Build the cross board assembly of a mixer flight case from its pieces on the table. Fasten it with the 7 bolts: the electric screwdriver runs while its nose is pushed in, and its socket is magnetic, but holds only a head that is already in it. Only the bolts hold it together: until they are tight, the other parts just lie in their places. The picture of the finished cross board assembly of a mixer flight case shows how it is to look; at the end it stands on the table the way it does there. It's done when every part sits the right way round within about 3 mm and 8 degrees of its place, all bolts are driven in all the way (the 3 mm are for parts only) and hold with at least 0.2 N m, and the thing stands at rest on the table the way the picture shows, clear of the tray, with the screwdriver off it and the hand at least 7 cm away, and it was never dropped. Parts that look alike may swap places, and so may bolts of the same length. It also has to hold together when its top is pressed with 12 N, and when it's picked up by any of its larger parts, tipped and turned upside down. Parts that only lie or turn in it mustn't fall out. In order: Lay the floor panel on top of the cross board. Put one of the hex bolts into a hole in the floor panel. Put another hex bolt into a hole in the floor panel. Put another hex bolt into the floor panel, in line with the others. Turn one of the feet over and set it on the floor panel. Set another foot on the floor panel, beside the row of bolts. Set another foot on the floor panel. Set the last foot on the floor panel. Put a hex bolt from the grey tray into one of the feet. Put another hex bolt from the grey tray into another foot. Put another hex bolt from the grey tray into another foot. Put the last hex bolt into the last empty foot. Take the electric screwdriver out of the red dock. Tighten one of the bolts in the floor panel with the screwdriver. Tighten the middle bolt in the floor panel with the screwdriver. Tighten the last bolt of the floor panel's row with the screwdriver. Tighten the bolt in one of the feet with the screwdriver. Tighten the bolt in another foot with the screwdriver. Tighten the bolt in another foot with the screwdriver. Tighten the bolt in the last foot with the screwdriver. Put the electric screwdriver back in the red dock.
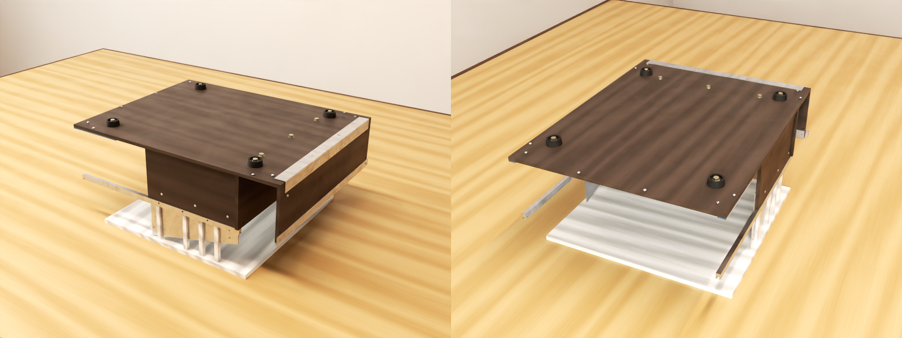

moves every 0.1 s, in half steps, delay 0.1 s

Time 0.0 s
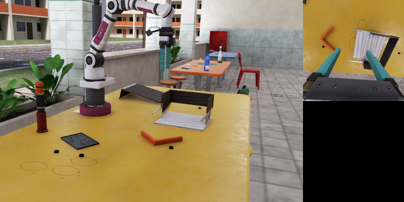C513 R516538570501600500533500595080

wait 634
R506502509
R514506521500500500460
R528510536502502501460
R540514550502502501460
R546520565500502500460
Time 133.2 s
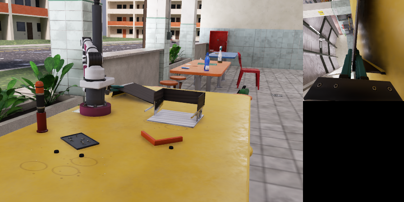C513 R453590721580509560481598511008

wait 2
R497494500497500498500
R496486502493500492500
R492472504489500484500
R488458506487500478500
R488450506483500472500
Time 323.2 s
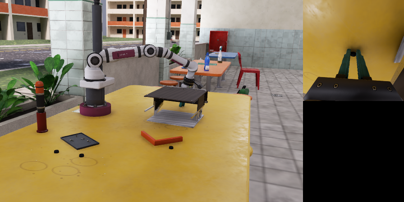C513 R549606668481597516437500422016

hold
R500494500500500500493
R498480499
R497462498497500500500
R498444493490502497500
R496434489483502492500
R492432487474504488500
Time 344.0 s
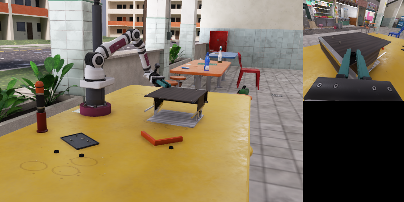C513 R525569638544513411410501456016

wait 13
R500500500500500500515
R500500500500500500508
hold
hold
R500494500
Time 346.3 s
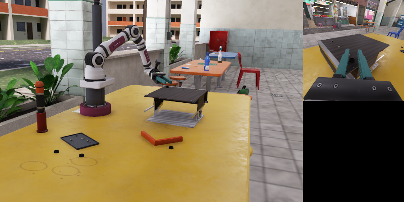C513 R525563636543516411410501457024

R507482405517512511500
R512490401519512512500
R514496402519512512500
R509504402519512512500
R505508401520510510500
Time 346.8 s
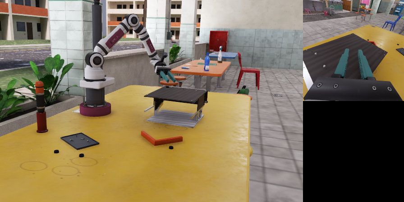C513 R528558609530536412406497467027

R507510402520510510500
R507512405520508510500
R505514408520508510500
R502516408520508510500
R501516406520506507500
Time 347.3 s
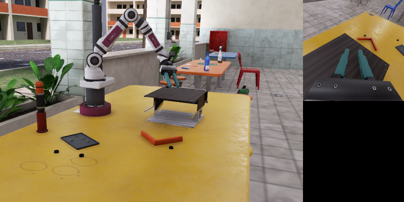C513 R530561586519553417404494474027

R500518404520506507500
R497520405518506506500
R497522405519504505500
R499520406518504503500
R495520408518504503500
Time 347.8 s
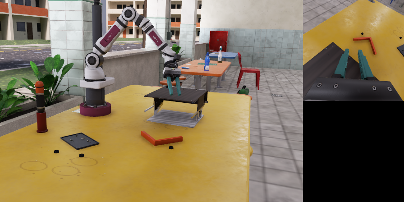C513 R529566560511568428403492478027

R491522410516504502500
R489526409514502501500
R488530403514502501500
R488532403514502501500
R489536406514502498500
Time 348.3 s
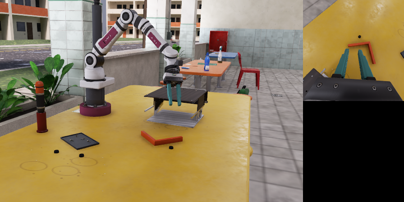C513 R527573533506580440402493481027

R489542412512500497500
R491550413511500496500
R490556417508500496500
R488564426506500495500
R489568442505500496500
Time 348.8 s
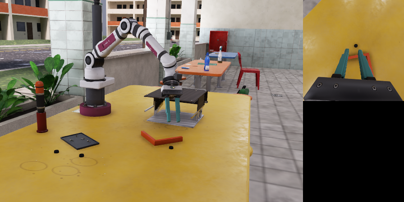C513 R524584512507585449402497481027

R495566461502500497500
R497558480
R499546492
R500530497
R500514500501500498500
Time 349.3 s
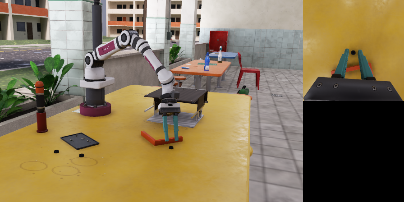C513 R522600503509587451402499481027

hold
hold
hold
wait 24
R501506498
R501514498
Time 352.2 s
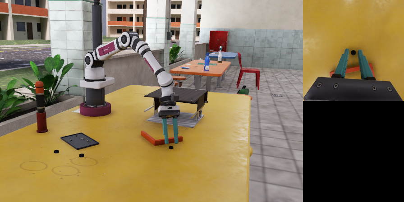C513 R523601503509587451402500481027

R498518499
R500514500
R500508500
hold
hold
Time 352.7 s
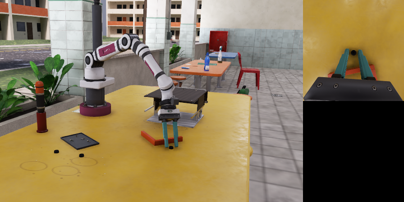C513 R523605503509587451402500481027

R499500502500500500484
hold
R500500500
hold
hold
hold
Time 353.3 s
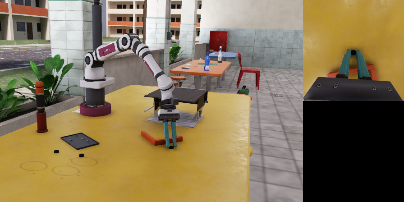C513 R522605503509587451402500481016

R500500500500500500494
R501488498
R503474500
R510456510500498500500
R517444523499494502500
R528438539500490503500
R542436554502488501500
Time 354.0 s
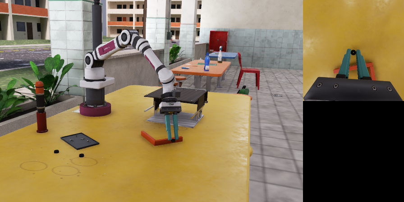C513 R525594506511587451402500478016

R549440565502486501500
R552448567502484501500
R554456571503482500500
R556460575503482500500
R554464581500482500500
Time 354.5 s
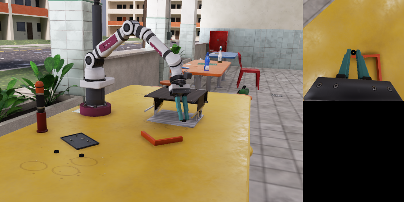C513 R537581522516587453406499466016

R553466586500482500500
R550468586501482498500
R551468584501482498500
R550468586503480500500
R546466588503480500500
